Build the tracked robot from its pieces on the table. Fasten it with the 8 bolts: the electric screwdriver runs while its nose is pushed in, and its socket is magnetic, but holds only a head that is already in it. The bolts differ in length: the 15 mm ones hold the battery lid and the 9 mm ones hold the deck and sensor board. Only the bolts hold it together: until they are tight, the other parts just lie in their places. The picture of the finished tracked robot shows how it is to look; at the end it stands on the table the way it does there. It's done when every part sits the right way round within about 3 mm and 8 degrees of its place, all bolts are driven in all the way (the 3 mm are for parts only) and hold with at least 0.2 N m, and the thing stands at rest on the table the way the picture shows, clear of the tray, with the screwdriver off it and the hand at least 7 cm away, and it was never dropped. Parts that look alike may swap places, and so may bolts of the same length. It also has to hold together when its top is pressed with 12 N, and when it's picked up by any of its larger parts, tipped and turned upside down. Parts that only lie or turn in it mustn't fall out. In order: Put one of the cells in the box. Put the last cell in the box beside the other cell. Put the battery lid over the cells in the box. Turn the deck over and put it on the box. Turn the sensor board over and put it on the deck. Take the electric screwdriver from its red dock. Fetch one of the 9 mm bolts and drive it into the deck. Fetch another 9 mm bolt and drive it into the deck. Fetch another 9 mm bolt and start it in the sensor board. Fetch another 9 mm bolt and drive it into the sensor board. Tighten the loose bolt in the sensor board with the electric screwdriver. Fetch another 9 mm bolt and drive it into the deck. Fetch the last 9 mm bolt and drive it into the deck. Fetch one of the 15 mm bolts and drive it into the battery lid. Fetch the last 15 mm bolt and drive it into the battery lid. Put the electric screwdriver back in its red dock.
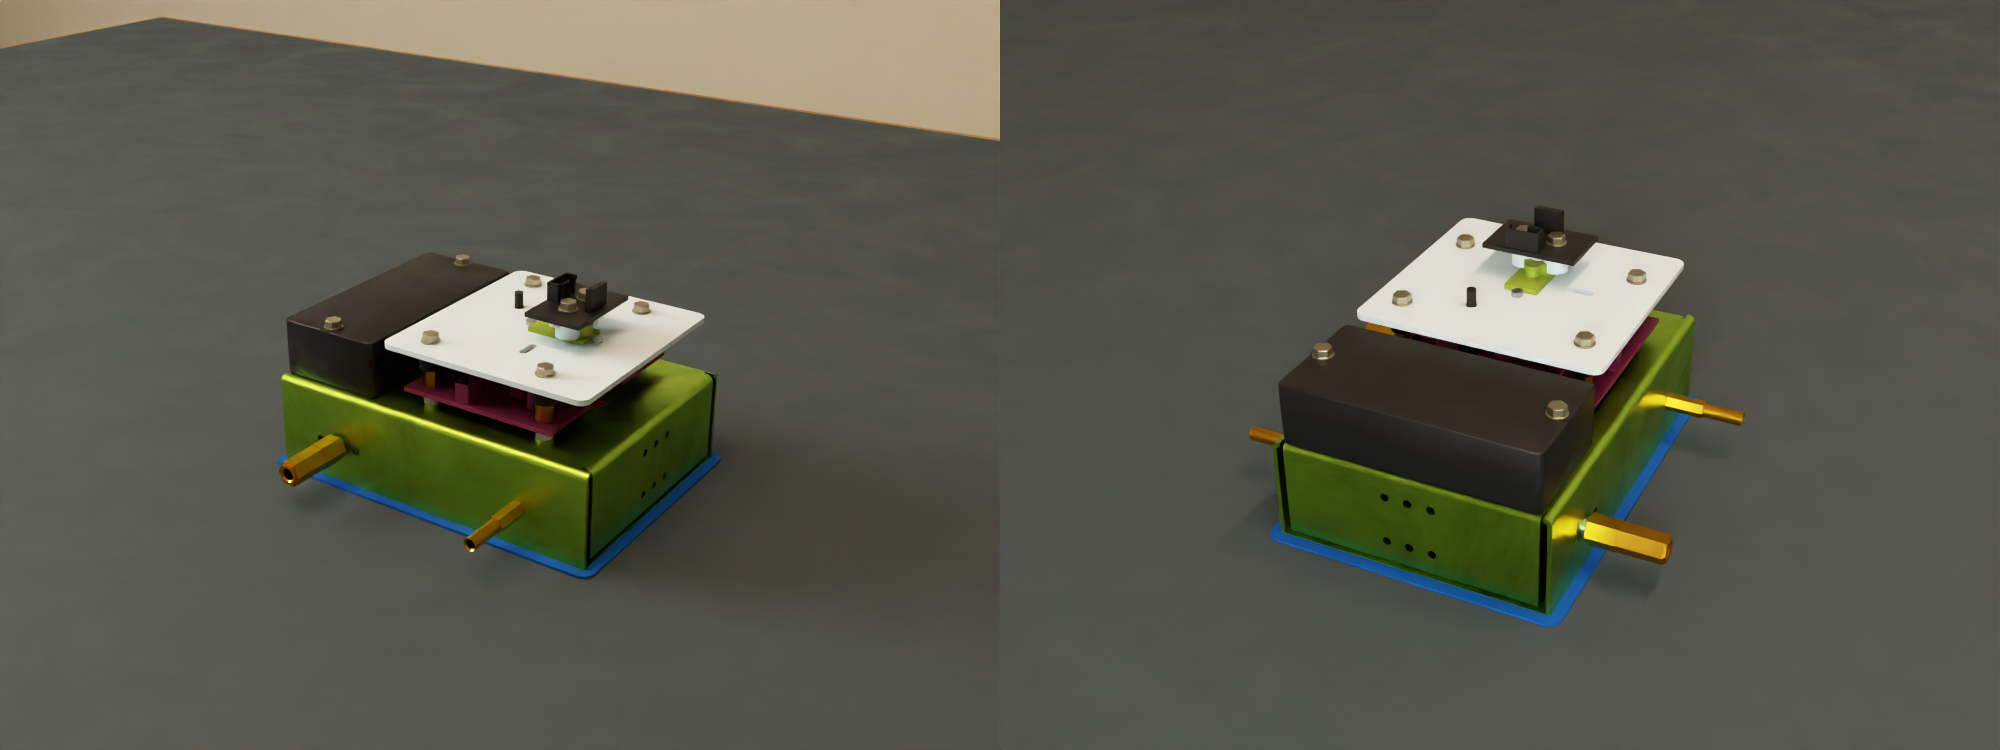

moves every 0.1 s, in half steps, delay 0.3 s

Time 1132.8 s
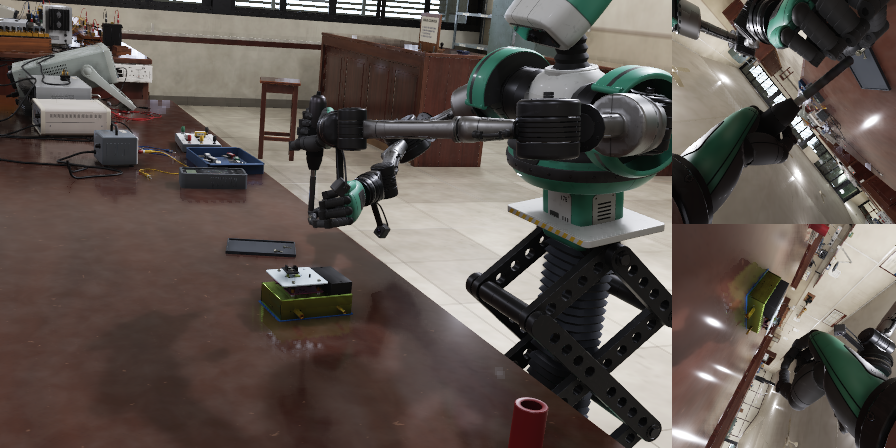C515 R498608642406524475525498403000t517540606i519553608m506544564r490542557l478542552e554583759 L486568648413510548451486414000t535436603i520461566m506462566r491466562l478468559e588545566

hold
hold
R503498500500502500500
R503496500500504500500
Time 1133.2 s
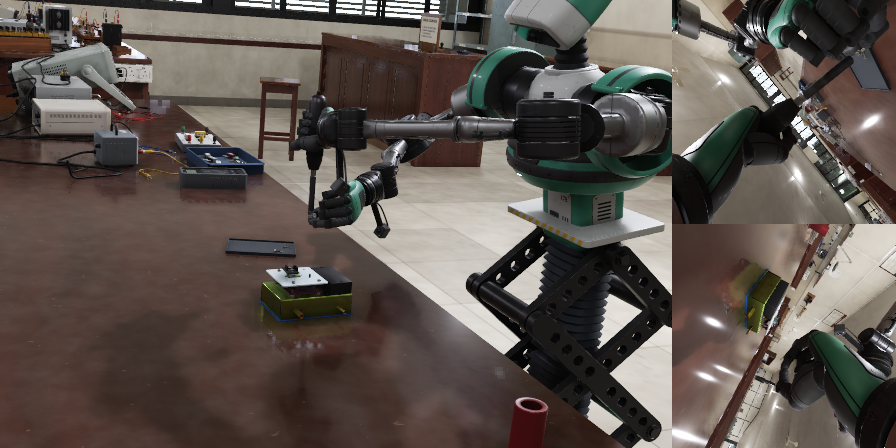C515 R498608642406524475525498403000t517540606i519553608m506544564r490542557l478542552e554583759 L486568648413510548451486414000t535436603i520461566m506462566r491466562l478468559e588545566

R503494500500506500500
R501494499501508501500
R500492500501506501500
R500492500 Lm499493493
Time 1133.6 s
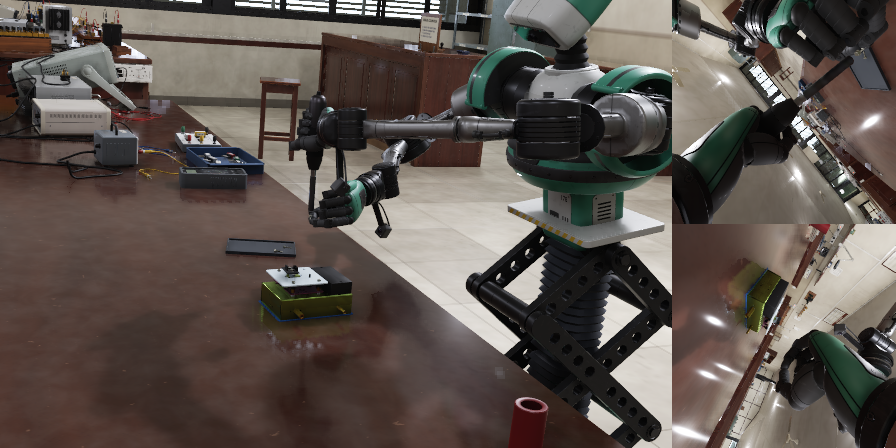C515 R498607642406524477523498403000t517540606i519553608m506544564r490542557l478542552e554583759 L486568648413510548451486414000t535436603i520461566m506462566r491466562l478468559e588545566

R500492500500504500500 Lr498493493
R500494500500510500500 Ll501492490
R501492499500514500500
R501494499500514500500
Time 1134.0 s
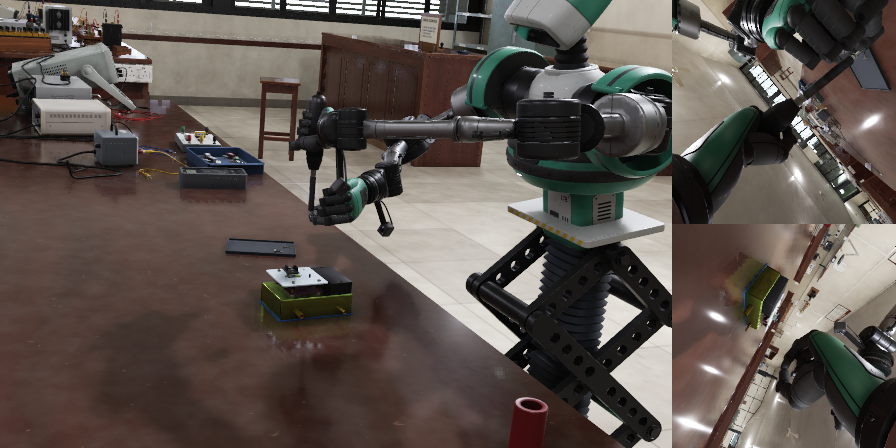C515 R498606642405524481519499402000t517540606i519553608m506544564r490542557l478542552e553584757 L486568648413510548451486414000t535436603i520461566m505462566r490466561l478468559e588545566

R501494499500510500500
R501496499500502500500 Lr499493493
R501496501499492501500
R500498503499486501500 Lr500492493
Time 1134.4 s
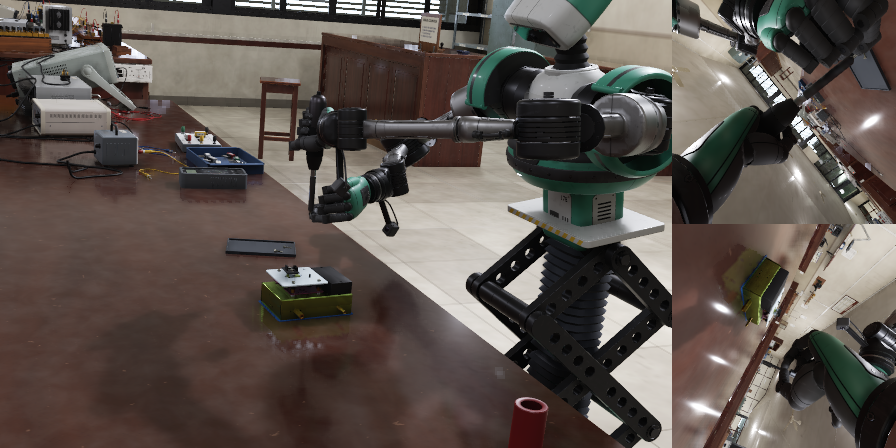C515 R498605642403524490510499400000t517540606i519553608m506544564r490542557l478542552e553586754 L486568648413510548451486414000t535436603i520461566m505462566r490466561l478467559e588545566

R500498503500482500500 Lm500492494
R500498500500482500500 Ll500493490
R500498500500482500500
R499498501500482500500
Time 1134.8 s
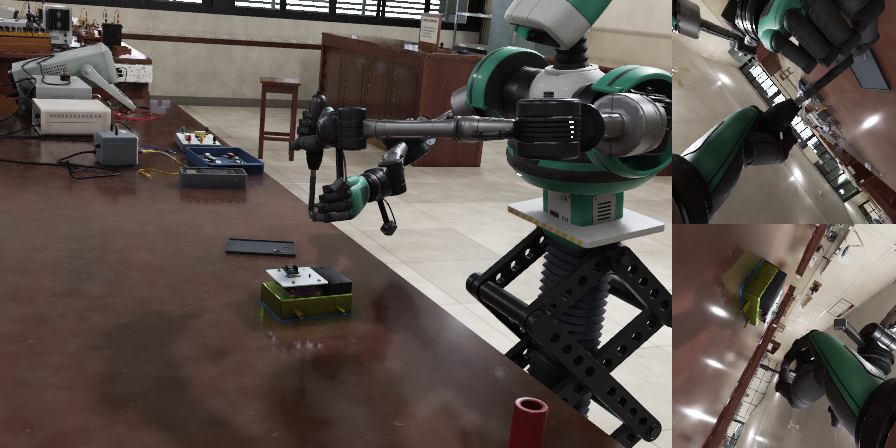C515 R498605642404523482518498402000t518540606i519553608m506544564r490542557l478542552e553584757 L486568648413510548451486414000t535436603i520461566m505462566r491466561l478467559e588544566

R500498503500488500500
R501498501500498500500
R501498499500508500500
R500498497500516500500
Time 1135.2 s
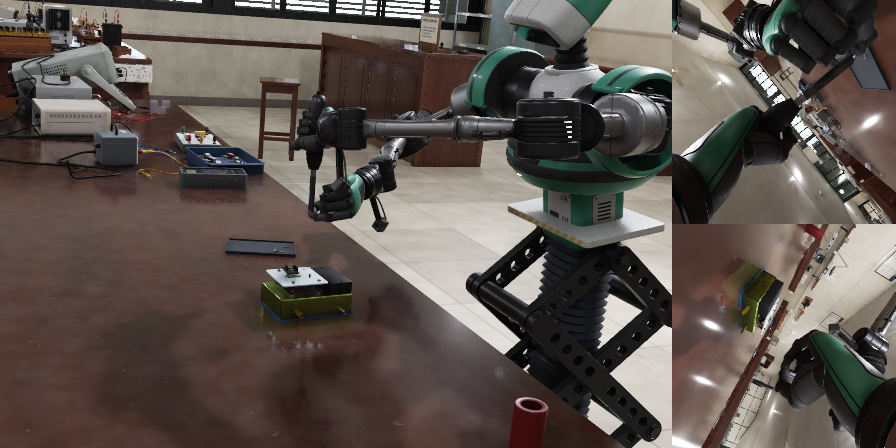C515 R498605642407523471529498404000t518540606i519553608m506544564r490542557l478542552e553581760 L486568648413510548451486414000t535436603i520461566m505462566r491466561l478468559e588544566

R501498499500518500500
R503496500500514500500
R503498500500510500500
R503500500500502500500
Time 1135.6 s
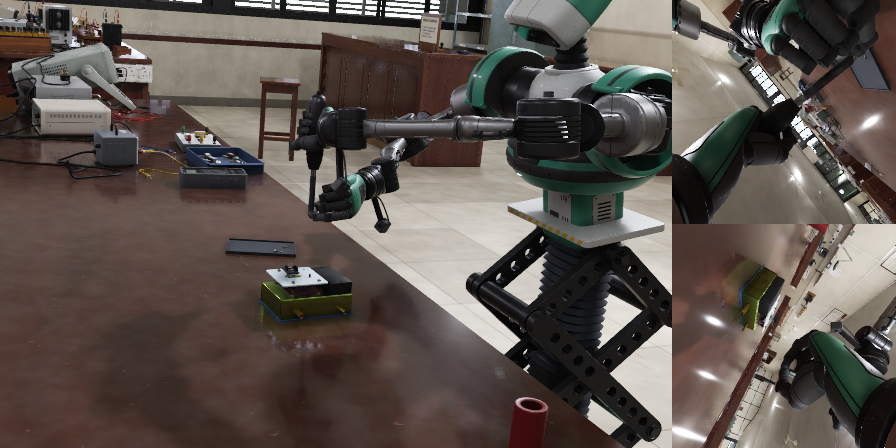C515 R498604642405523478522498403000t518540606i519553608m506544564r490542557l478542552e553582759 L486568648413510548451486414000t535436603i520461566m505462566r491466561l478468559e588544566

R503504500500496500500t500503498
R501508501
R501510501500498500500
R503510500t500504498
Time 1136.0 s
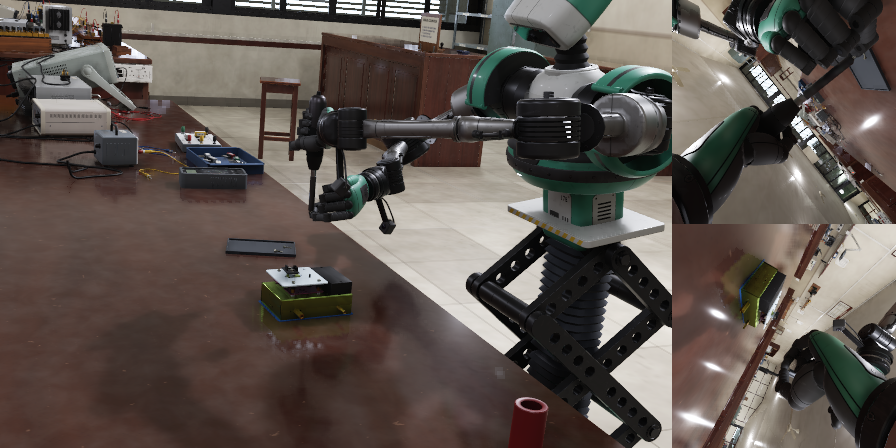C515 R498605642405524482518498402000t518540606i519553608m506544564r490542557l478542552e554584757 L486568648413510548451486414000t535436603i520461566m505462566r491466561l478468559e588544566

R501508499
R500506500e497496500
hold
R501502501
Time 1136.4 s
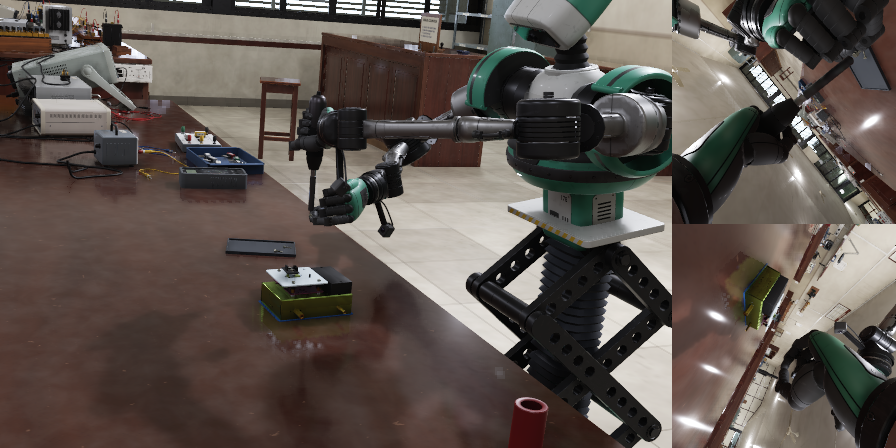C515 R499607642405524481519498402000t518540606i519553608m506544564r490542557l478542552e554585758 L486568648413510548451486414000t535436603i520461566m505462566r491466562l478468559e588545566

R501502501
Lm500493493r498493493
hold
hold
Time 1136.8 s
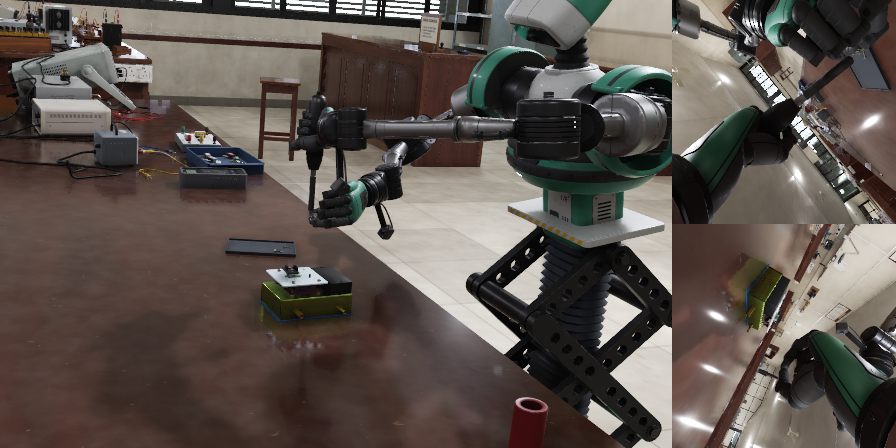C515 R498608642405524481519498402000t518540606i519553608m506544564r490542557l478542552e554584757 L486568648413510548451486414000t535436603i520461566m505462566r491466561l478468559e588545566

hold
hold
hold
Lr500492493
hold
hold
hold
hold
Lm500492494
hold
hold
hold
hold
hold
hold
hold
Lr498493493
hold
hold
hold
hold
hold
Lr500493493
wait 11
L500486500m499493493
L500470497501502499500
L500452489507506496500
L499440479512512492500
L503434465515520489500r499493493
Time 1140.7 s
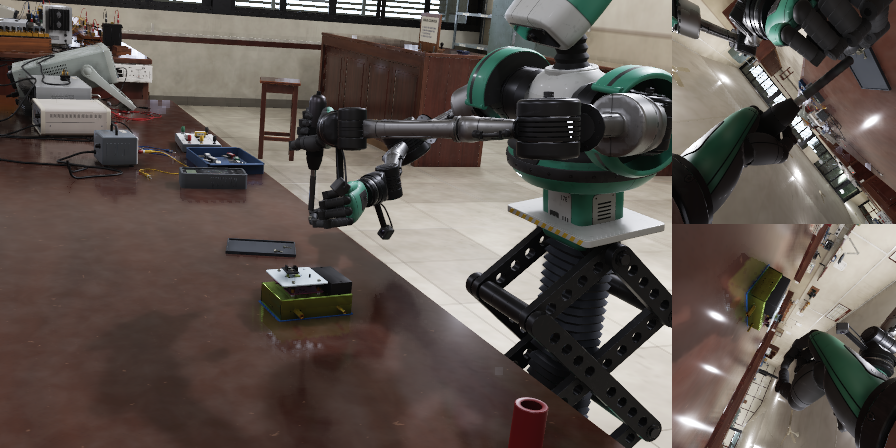C515 R498608642405524481519498402000t518540606i519553608m506544564r490542557l478542552e554584757 L485567648413510548451486414000t535436603i520461566m505462566r491466561l478468559e588543566

L509434456517524487500
L529456449513524485500
L550486448506522483500
L568516453499512487500
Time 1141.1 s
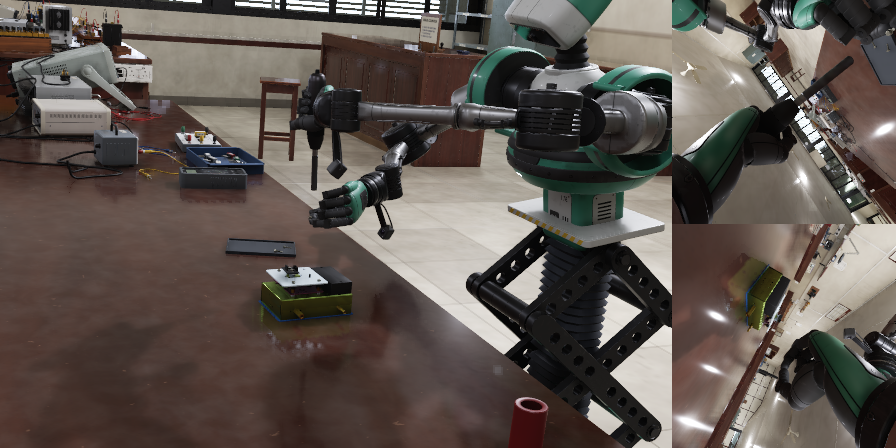C515 R498608642405524481519498402000t518540606i519553608m506544564r490542557l478542552e554584757 L486556644418510556443495418000t535436603i520461566m505462566r491466561l478468559e588541566

L578534466495504494500m500492494
L586544483499494501500e579512438
L588548498505486509500
L583548510514482512500
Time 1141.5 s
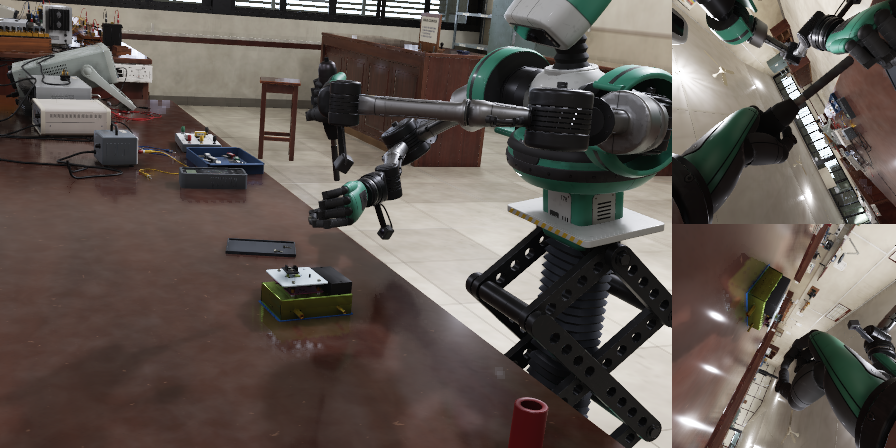C515 R498608642405524481519498402000t518540606i519553608m506544564r490542557l478542552e554584757 L495553634427514567433506426000t535436603i520461566m505462566r491466561l478468559e592540562

L573544520519480512500
L560546526525482509500
L549548526528484510500
R500500500 L536544521525486507500e532566503
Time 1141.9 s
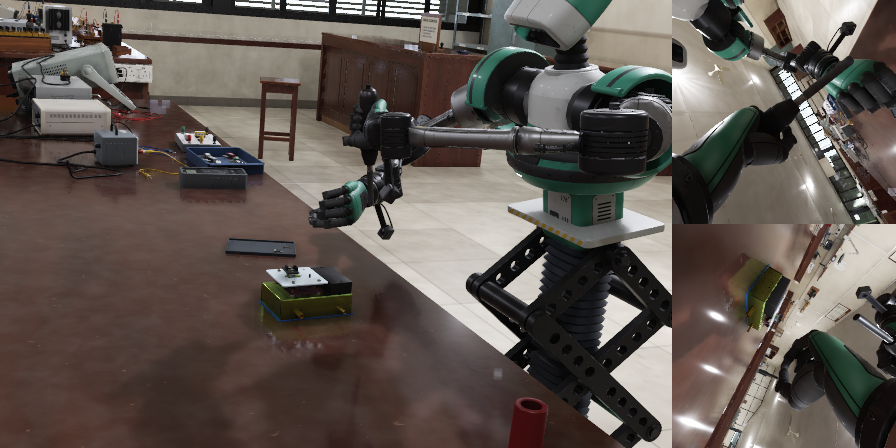C515 R498608642405524481519498402000t518540606i519553608m506544564r490542557l478542552e554584758 L512562633421507561439506421000t535436603i520461566m505462566r491466561l478468559e610547549

L525534515518490505500
L514518509510494502500
hold
hold
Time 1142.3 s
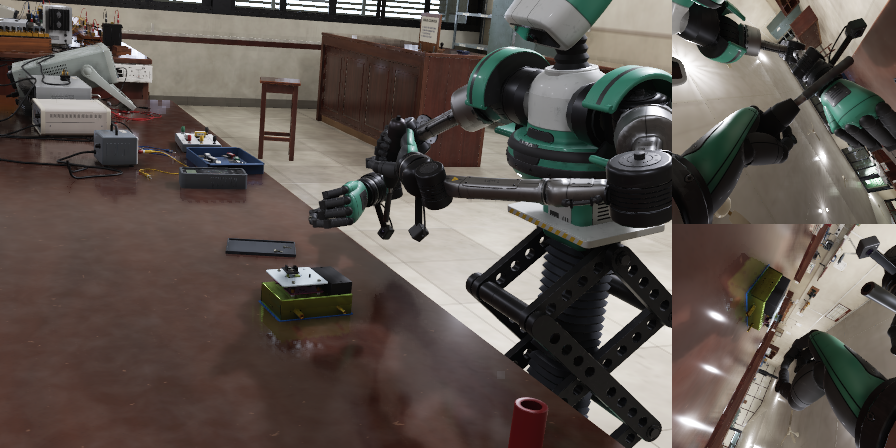C515 R498608642405524481519498402000t518540606i519553608m506544564r490542557l478542552e554584757 L523572637413490549450518415000t535436603i520461566m505462566r491466561l478468559e621564548

hold
hold
hold
hold
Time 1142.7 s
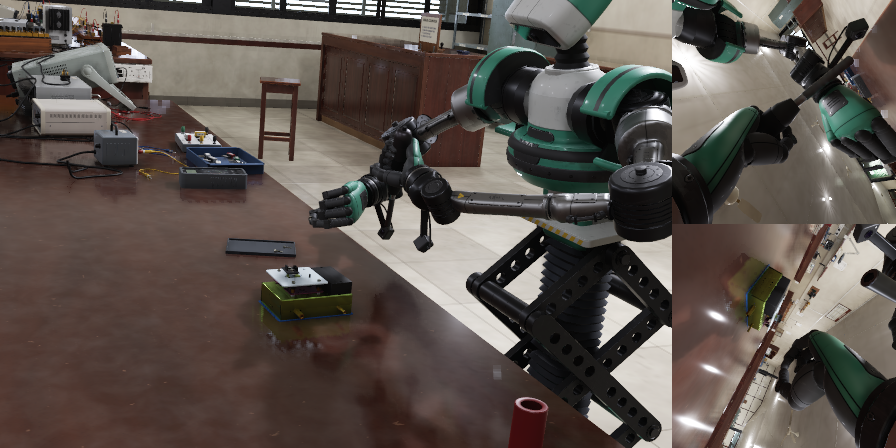C515 R498608642405524481519498402000t518540606i519553608m506544564r490542557l478542552e554584757 L524574638413488547452520415000t535436603i520461566m505462566r491466561l478468559e622566548

hold
hold
hold
hold
Lm500492493
hold
hold
Li500494493
hold
hold
hold
hold
Lm500492494
hold
hold
hold
hold
Li501494492
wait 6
Lr498492494
hold
hold
hold
hold
Lr499492493
hold
hold
Li500494492
Lm500493493r500493493
hold
hold
hold
Rt499503498
hold
hold
hold
hold
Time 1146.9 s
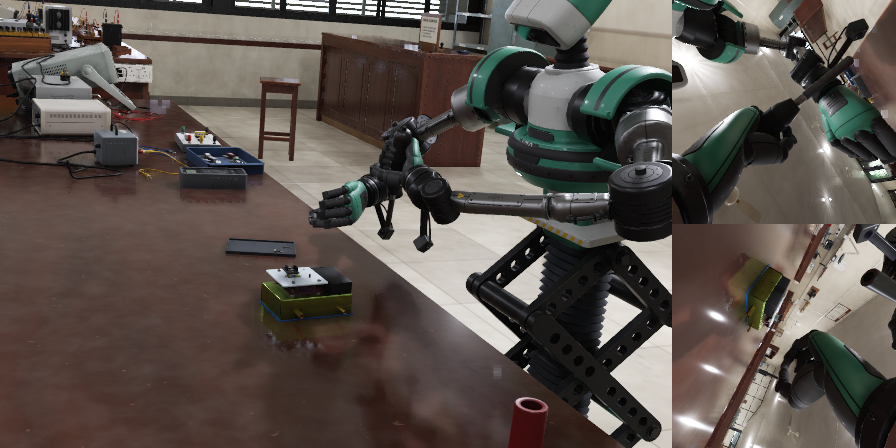C515 R498608642405524481519498402000t518540606i519553608m506544564r490542557l478542552e554584757 L524574638413488547451520415000t535436603i520461566m506462566r491466562l478468559e622566548

Rt501503498
hold
Lr499493493
Lm499492494
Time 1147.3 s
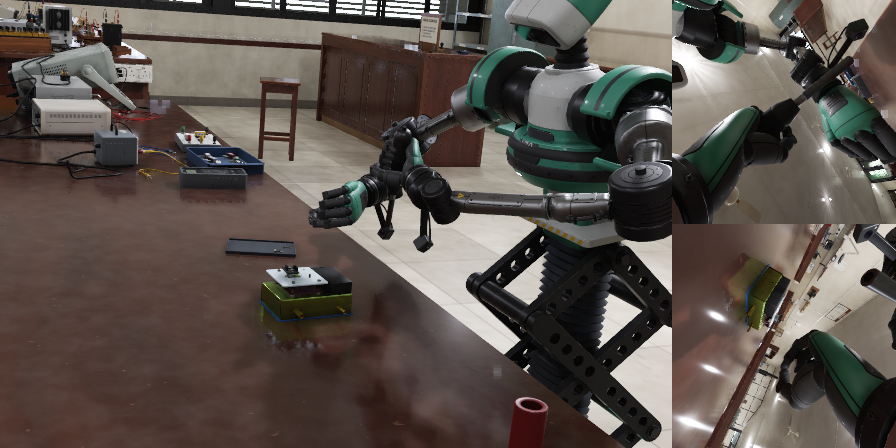C515 R498608642405524481519498402000t517540606i519553608m506544564r490542557l478542552e554584757 L524574638413488547451520415000t535436603i520461566m506462566r491466562l478468559e622566548

hold
hold
hold
hold
hold
hold
Lm500492494
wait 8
Rt501503499 Lr498492493
hold
hold
hold
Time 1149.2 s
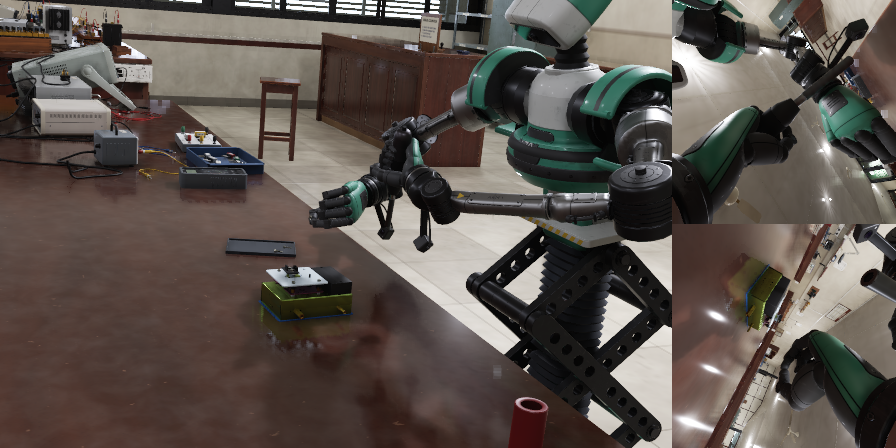C515 R498608642405524481519498402000t517540606i519552608m506544564r490542557l478542552e554584757 L524574638413488547451520415000t535436603i520461566m505462566r491466562l478468559e622566548

Lm500493493
Lr499492493
hold
hold
hold
Lr500492493
hold
hold
Lm500492494
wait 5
Lr499493493
hold
hold
hold
hold
Ll501492491
hold
hold
Lr498493493
hold
L500492497497500500500
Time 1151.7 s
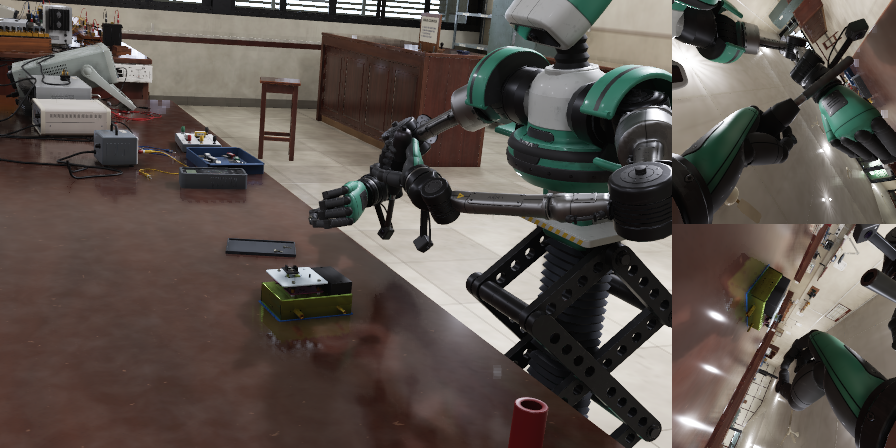C515 R498608642405524481519498402000t517540606i519552608m506544564r490542557l478542552e554584757 L524574638413488547451520415000t535436603i520461566m506462566r490466562l478467559e622566548

L499480490493500498500l500493490
L496464481487500498500
L492448474480500496500
L484438471476500498500r500492493
L474434481475500496500
L464436490477500496500
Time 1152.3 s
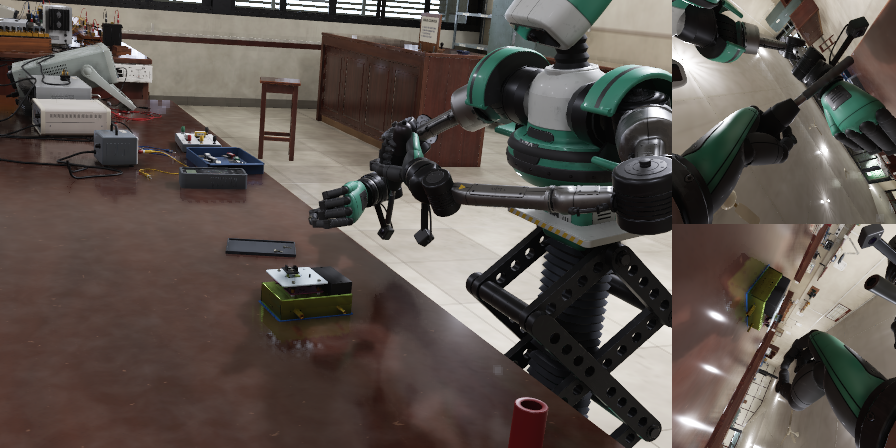C515 R498608642405524481519498402000t517540606i519552608m506544564r490542557l478542552e554584757 L524569635413491548451515414000t535436603i520461566m506462566r490466562l478467559e623559546

L455438501477500496500
L447444508480500496500
L443450512482500498500
L441460519485500498500e444444530
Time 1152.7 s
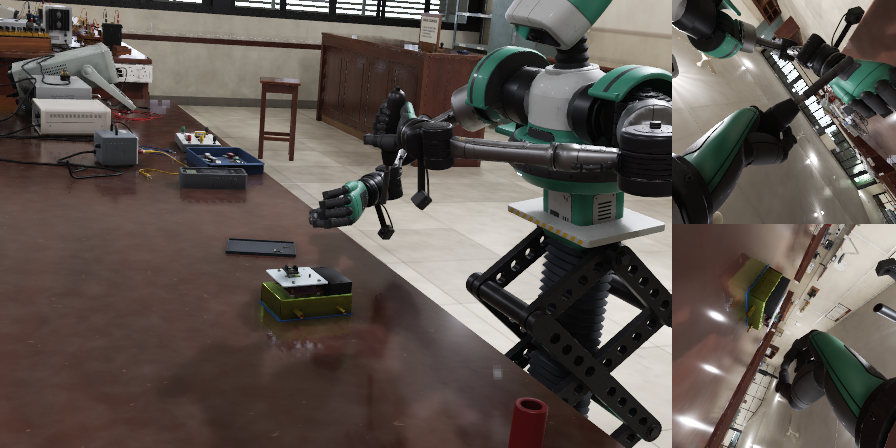C515 R499608642405523481519498402000t517540606i519552608m506544564r490542557l478542552e554584757 L519558632413499549451502413000t535436603i520461566m506462566r491466562l478467559e620549545

L440472526487500498500
L439486534490500498500
L442492540493500498500
L442504543496498498500r499493493
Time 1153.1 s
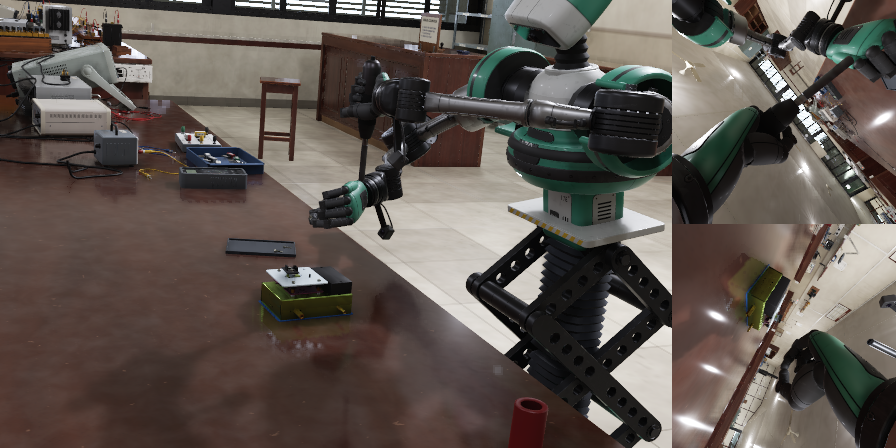C515 R499608642405523481519498402000t517540606i519552608m506544564r490542557l478542552e554585757 L507548634413506549451492413000t535436603i520461566m506462566r491466562l478467559e609537550

L440512542496498498500
L446524536
L462542527m499493493
L480558516
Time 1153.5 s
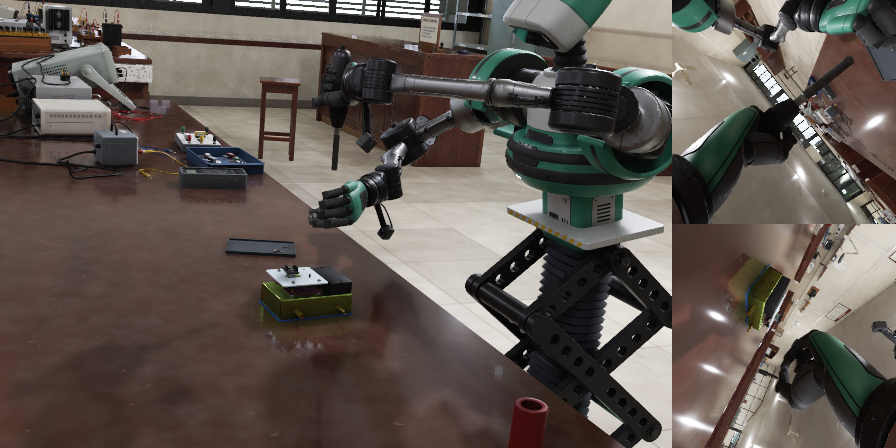C515 R498608642405524481519498402000t517540606i519552608m506544564r490542557l478542552e553585758 L493547642413510548451487414000t535436603i520461566m506462566r491466562l478467559e596533559

L497562506499500501500
L504556502l500493489
L507544499
L506534500
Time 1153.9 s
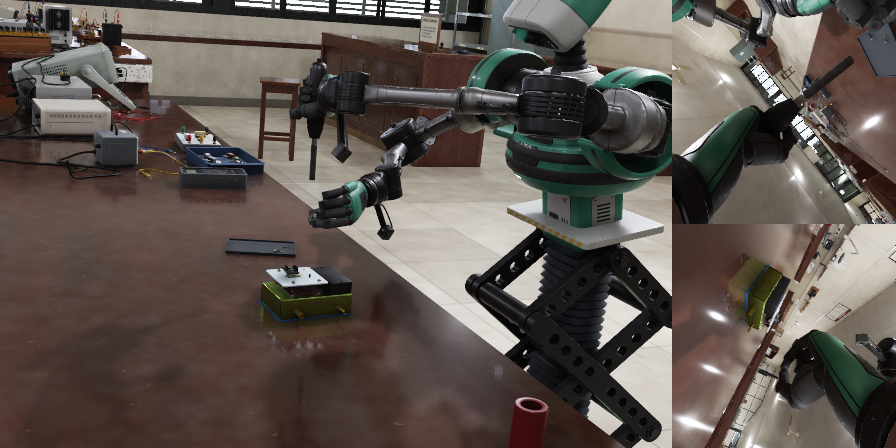C515 R498608642405524481519498402000t517540606i519552608m506544564r490542557l478542552e553585758 L485555648413511548451486414000t535436603i520461566m505462566r491466562l478467559e588538566

L503526500m500492493
L503520500
hold
hold
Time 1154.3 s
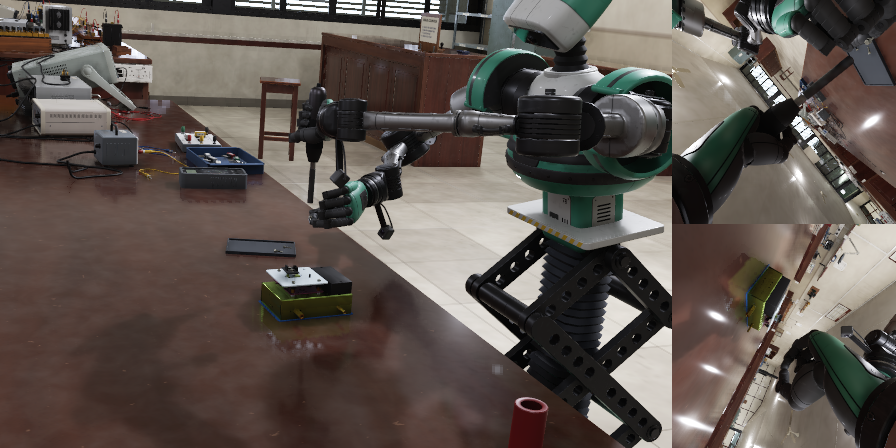C515 R498608642405524481519498402000t517540606i519552608m506544564r490542557l478542552e553585758 L485565648413510548451485414000t535436603i520461566m505462566r491466562l478468559e588544566

L501498501m500492494
hold
hold
hold
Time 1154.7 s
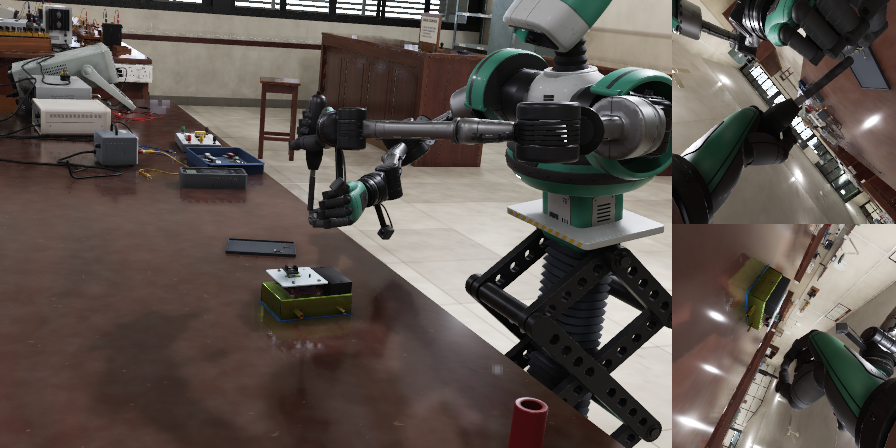C515 R498608642405524481519498402000t517540606i519552608m506544564r490542557l478542552e553585758 L485568648413510548451485414000t535436603i520461566m505462566r491466562l478468559e588546566

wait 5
Ri500496497
Ll501492490
Ri501496497
hold
Li501494493
hold
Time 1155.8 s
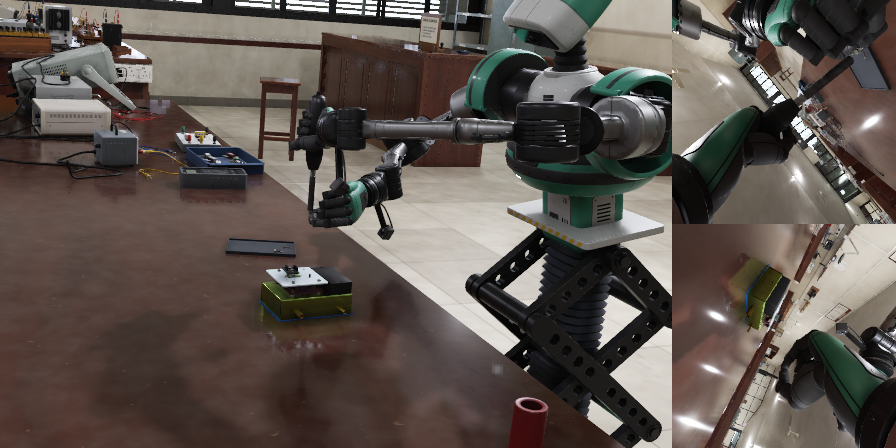C515 R498608642405524481519498402000t517540606i519552608m506544564r490542557l478542552e553585758 L485568648413510548451485414000t535436603i520461566m505462566r491466562l478468559e588546566

hold
hold
hold
Lr498493493
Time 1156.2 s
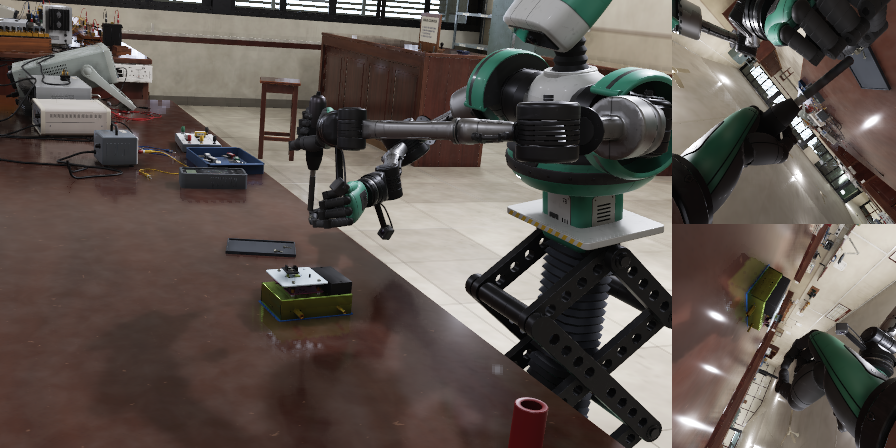C515 R498608642405524481519498402000t518540606i519552608m506544564r490542557l478542552e553585758 L485568648413510548451485414000t535436603i520461566m506462566r490466562l478468559e588546566

Li500494492
hold
hold
Ll500493490
Lr499492493
hold
hold
hold
Lr500492493
hold
hold
hold
hold
hold
hold
hold
Lr499493493
hold
hold
Li500494492
hold
Lm500493493
hold
Ll500492490
hold
hold
hold
Lr498493493
hold
hold
hold
Lm500492494
Lr499492493
hold
Lr500492493
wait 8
Lm499492493
hold
hold
hold
R500496500500496500500 Lr499493493
R499492499500494500500
R497492500500492500500
R499492501500494500500 Li501494492
R501496501500496500500
Lm500492494
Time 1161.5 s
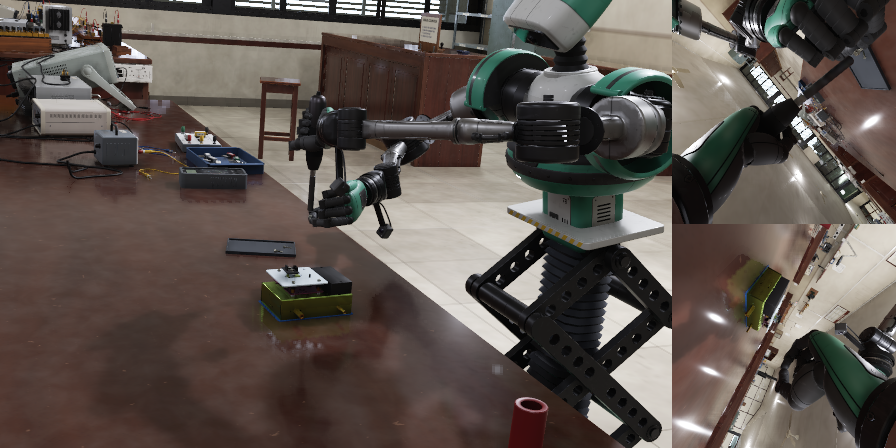C515 R498607642405524478522498402000t518540606i519552608m506544564r490542557l478542552e553583758 L485568648413510548451485414000t535436603i520461566m505462566r491466562l478468559e588546566

hold
R500498500
hold
Li500494492
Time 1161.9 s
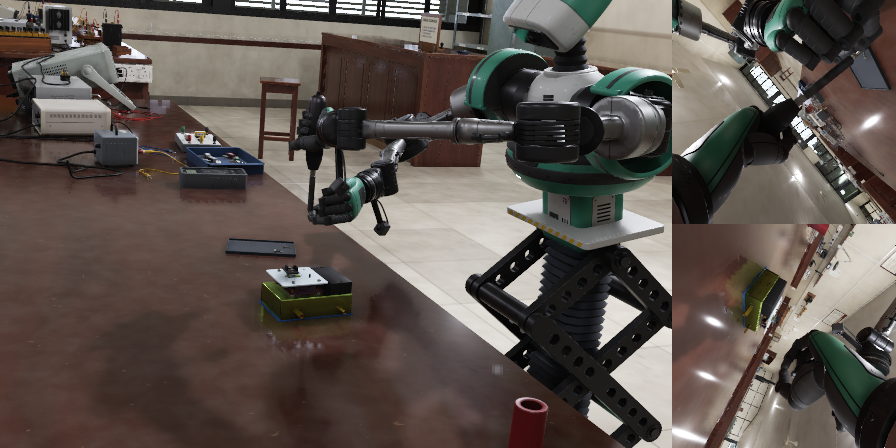C515 R498606642406524476524498403000t518540606i519552608m506544564r490542557l478542552e553583759 L485568648413510548451485414000t535436603i520461566m505462566r491466562l478468559e588546566

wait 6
Ll501492489
hold
hold
hold
hold
hold
Lm500493493
hold
hold
Ll500492490
hold
hold
hold
hold
Lm500492494
hold
hold
hold
hold
Lr498493493
hold
hold
hold
Ll499493490
Rt501504498 Lr499492493
hold
R500500500 Lr500492493
hold
Ri500497498 Ll500492490
hold
